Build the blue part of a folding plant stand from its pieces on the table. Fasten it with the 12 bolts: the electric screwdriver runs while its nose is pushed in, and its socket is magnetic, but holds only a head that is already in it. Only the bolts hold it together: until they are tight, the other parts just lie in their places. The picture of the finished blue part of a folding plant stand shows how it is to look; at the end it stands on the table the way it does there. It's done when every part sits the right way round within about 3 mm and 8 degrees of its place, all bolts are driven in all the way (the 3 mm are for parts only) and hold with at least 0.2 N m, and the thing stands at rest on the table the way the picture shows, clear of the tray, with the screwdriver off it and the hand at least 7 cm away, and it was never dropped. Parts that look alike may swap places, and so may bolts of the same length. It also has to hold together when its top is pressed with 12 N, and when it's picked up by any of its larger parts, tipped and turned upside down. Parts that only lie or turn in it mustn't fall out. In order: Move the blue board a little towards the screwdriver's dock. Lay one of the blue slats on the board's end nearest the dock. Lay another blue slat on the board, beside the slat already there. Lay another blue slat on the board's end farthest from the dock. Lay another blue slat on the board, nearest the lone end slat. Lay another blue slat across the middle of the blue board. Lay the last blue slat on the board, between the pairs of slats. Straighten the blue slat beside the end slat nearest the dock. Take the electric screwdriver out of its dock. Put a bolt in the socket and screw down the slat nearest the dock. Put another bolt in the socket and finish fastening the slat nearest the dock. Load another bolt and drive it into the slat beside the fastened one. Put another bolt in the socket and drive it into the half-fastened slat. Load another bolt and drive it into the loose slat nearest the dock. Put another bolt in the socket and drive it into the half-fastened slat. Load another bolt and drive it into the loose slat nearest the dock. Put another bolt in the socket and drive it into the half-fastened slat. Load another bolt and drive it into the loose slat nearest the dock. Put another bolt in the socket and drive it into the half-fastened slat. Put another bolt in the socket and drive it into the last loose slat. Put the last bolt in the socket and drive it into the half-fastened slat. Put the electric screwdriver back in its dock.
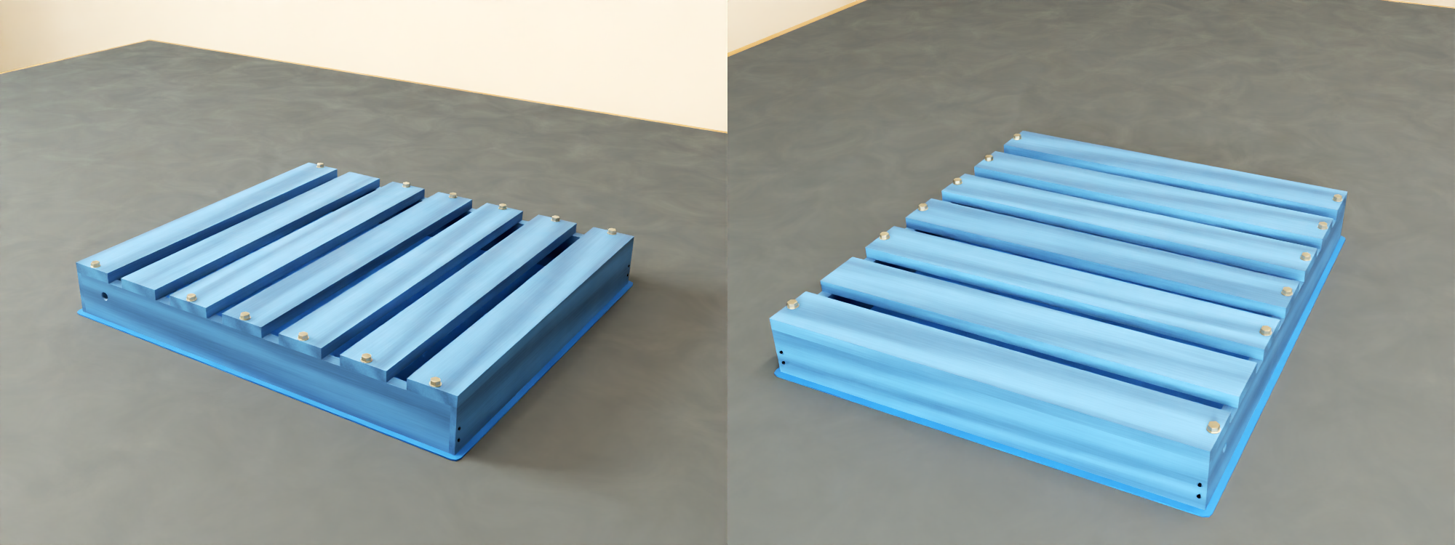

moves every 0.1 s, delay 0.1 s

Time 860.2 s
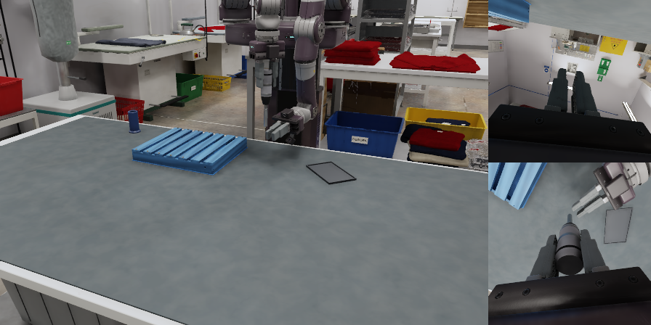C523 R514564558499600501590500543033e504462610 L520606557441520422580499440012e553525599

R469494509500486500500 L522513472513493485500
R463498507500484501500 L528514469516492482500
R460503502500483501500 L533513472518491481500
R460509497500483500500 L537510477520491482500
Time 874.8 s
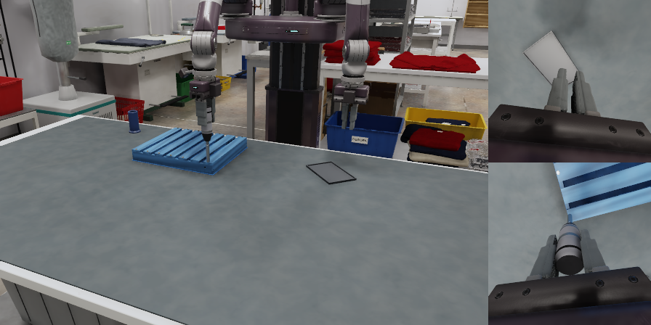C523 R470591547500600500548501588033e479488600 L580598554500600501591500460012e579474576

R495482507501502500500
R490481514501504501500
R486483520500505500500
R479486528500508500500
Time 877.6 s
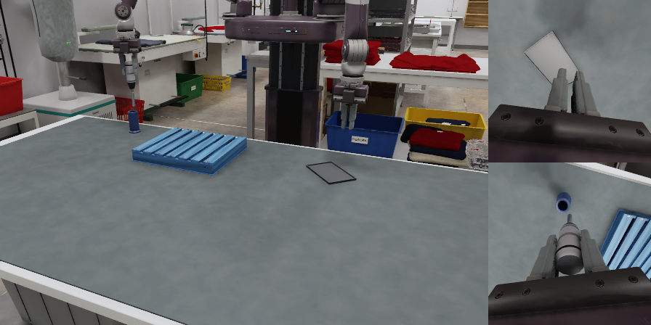C523 R387573654501600501600499496033e426459662 L579597554500600500591500460012e579474575

R493502510500503501500
R497501505
hold
R501499500
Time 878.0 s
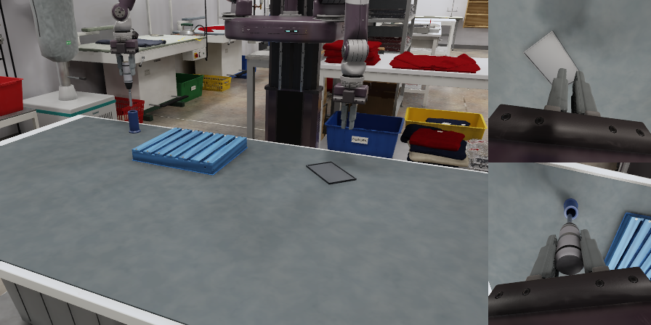C523 R385574656500600501600500493033e425461664 L579597554500600501591500460012e579474575

hold
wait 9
R502499501
R502501501
R503505501
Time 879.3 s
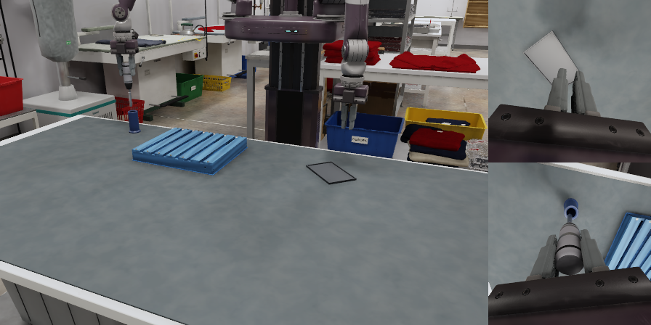C523 R385575656500600501600500493033e425461664 L579597554500600501591500460012e579474575

R503510501
R503515501
R502520501
R501523500
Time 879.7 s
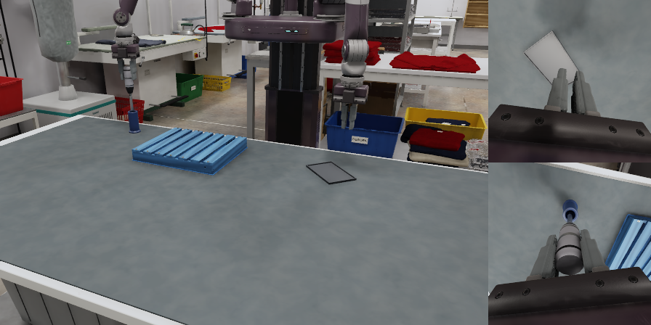C523 R385581656500600501600500493033e422467663 L579597554500600500591500460012e579474575

R502525500
R502524501
R502521501
R501516501
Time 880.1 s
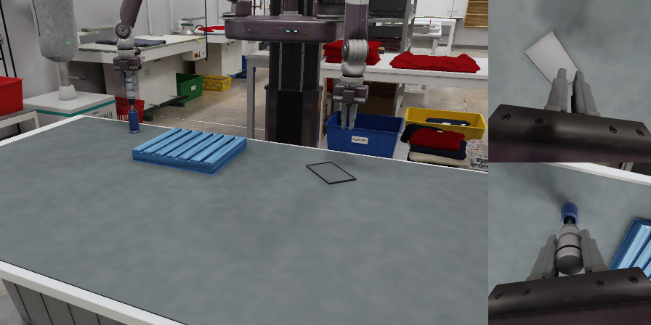C523 R386593656500600501600500493033e419476663 L579597554500600500591500460012e579474575

R501511501
R502508501
R501505500
R501503500
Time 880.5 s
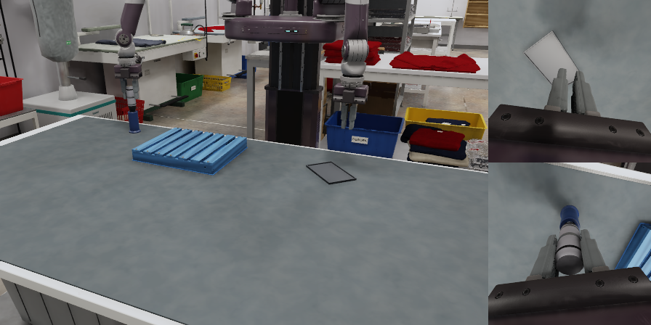C523 R386599656500600501600500493033e419480663 L579597554500600500591500460012e579474575

R501501500
hold
hold
hold
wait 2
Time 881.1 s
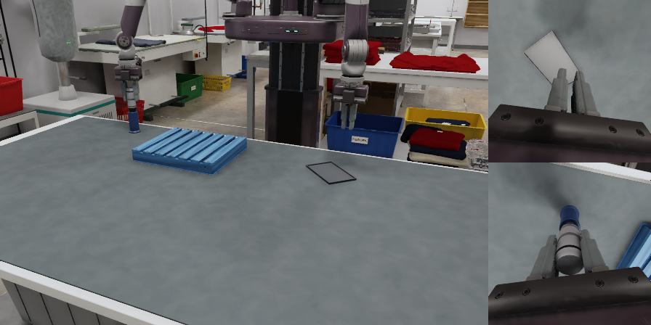C523 R386600656500600501600500493033e418481663 L579597554500600501591500460012e579474575

R501499501500500500531
hold
hold
hold
R501497501
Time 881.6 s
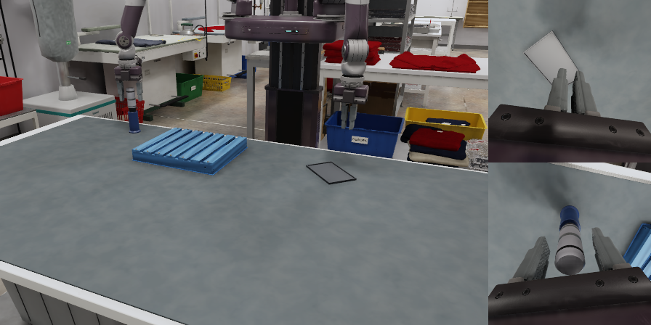C523 R386600656500600501600500493064e418481663 L579597554500600500591500460012e579474575

R501494501
R501490500
R501484500
R501477501
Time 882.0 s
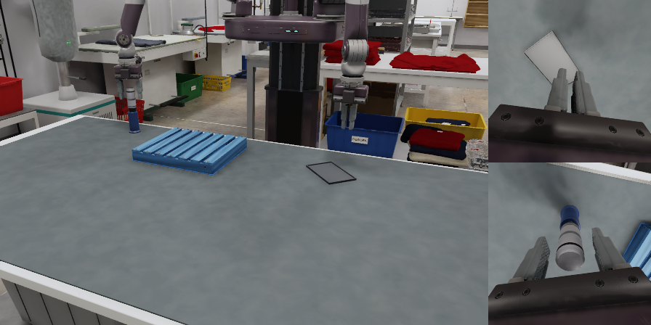C523 R386597656500600501600500493064e419478663 L579598554500600501591500460012e579474575

R501471501
R504469501
R509470502
R515473503
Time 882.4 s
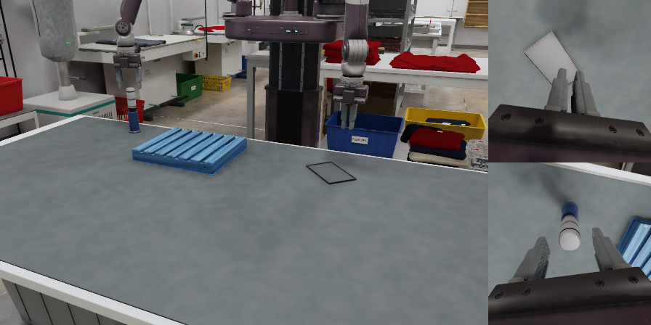C523 R386584656500600501600500493064e423466664 L579598554500600501591500460012e579474575

R523476505
R532480506
R539484508
R539488508
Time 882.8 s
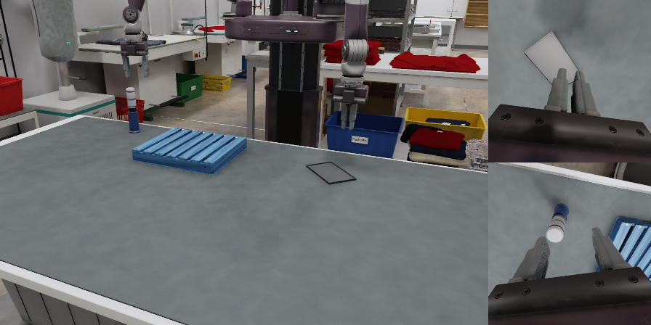C523 R398575658499600501600501493064e431454665 L579598554500600501591500460012e579474575

R535491507
R527494506
R518496504
R511498503
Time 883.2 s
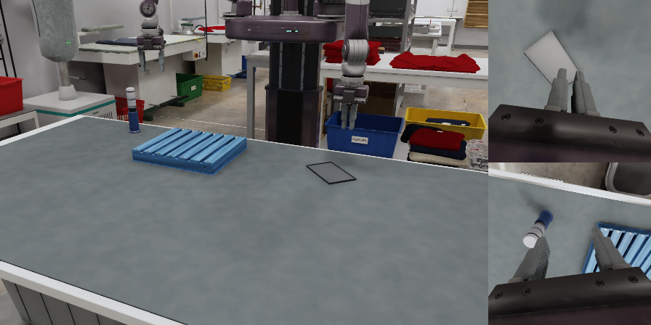C523 R411571661500600501600500493064e436448666 L579598554500600501591500460012e579474575

hold
hold
hold
hold
